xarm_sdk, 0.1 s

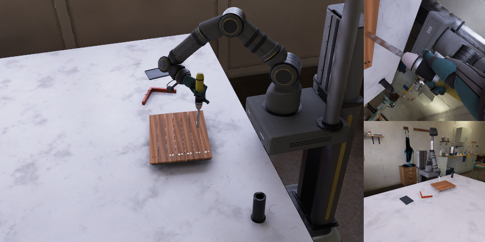R 378 -15 962, 6 96 -27, -99 2 -15, 0, tips 57 80 65, 17 26 62, 4 23 52. Base. Camera 614 1220 1802, -10 -80 -59, -98 17 -6
arm.set_servo_cartesian([377.5, -14.8, 961.8, -150.6, 72.3, -62.9])
arm.set_gripper_position(0)
arm.move_thumb(56.7, 79.9, 65.4)
arm.move_index(17.5, 26.0, 62.2)
arm.move_middle(4.1, 22.8, 52.0)
base.move(0.0, 0.0, 0.0)

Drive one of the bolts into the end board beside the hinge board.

arm.set_servo_cartesian([378.9, -53.9, 953.7, -160.5, 61.2, -67.0])
arm.move_thumb(54.5, 80.3, 66.6)
arm.move_index(17.9, 24.7, 57.2)
arm.move_middle(4.4, 26.6, 48.9)
base.move(0.0, 0.1, 0.0)
